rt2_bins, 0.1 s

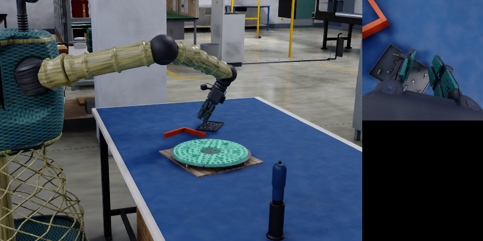R 830 -145 46, -43 19 -88, 40 92 0, 42. Base. Camera -30 -2163 646, 33 90 -27, 94 -35 0

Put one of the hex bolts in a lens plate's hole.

0 128 128 128 128 128 114 159 128 128 128
